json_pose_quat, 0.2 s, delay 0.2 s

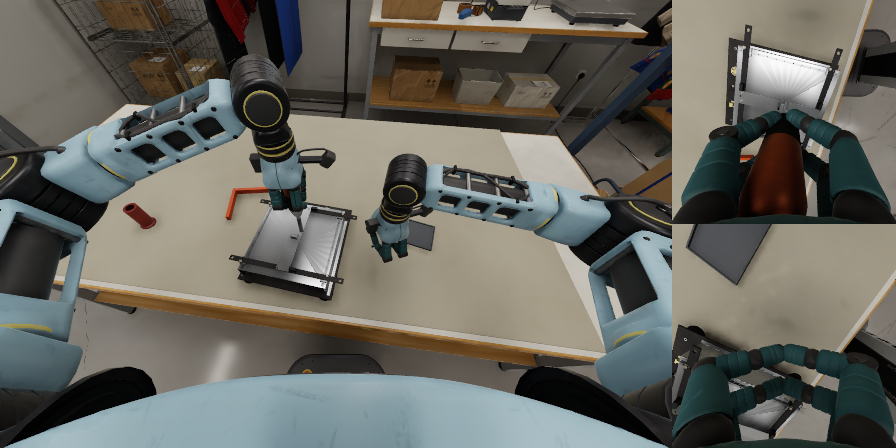R 398 -115 139, 0 0 -100, -95 -31 0, 0, tips 19 -5 108, 19 5 108, -19 5 108, -19 -5 108. L 434 89 267, 7 -3 -100, -100 0 -7, 4, tips 21 10 128, 19 -10 129, -19 -2 129, -19 8 130. Base. Head 0 55. Camera 127 0 626, 57 0 -82, 0 -100 0
{"right": {"position": [0.398, -0.115, 0.139], "rotation": [0.001, -0.808, 0.589, 0.000], "gripper": 0.000, "thumb": [0.019, -0.005, 0.108], "index": [0.019, 0.005, 0.108], "middle": [-0.019, 0.005, 0.108], "ring": [-0.019, -0.005, 0.108]}, "left": {"position": [0.434, 0.089, 0.267], "rotation": [0.014, -0.706, 0.707, -0.033], "gripper": 0.004, "thumb": [0.021, 0.010, 0.128], "index": [0.019, -0.010, 0.129], "middle": [-0.019, -0.002, 0.129], "ring": [-0.019, 0.008, 0.130]}, "base": [0.000, 0.000, 0.000], "head": [-0.001, 0.961]}

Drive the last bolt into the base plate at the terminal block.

{"right": {"position": [0.410, -0.159, 0.131], "rotation": [-0.002, -0.541, 0.841, -0.001], "thumb": [0.019, 0.002, 0.102], "index": [0.019, -0.006, 0.100], "middle": [-0.019, -0.005, 0.100], "ring": [-0.019, 0.005, 0.100]}, "left": {"position": [0.433, 0.062, 0.267], "rotation": [0.012, -0.706, 0.707, -0.036], "gripper": 0.000, "thumb": [0.019, -0.005, 0.120], "index": [0.019, 0.016, 0.113], "middle": [-0.019, 0.024, 0.109], "ring": [-0.019, -0.024, 0.109]}}
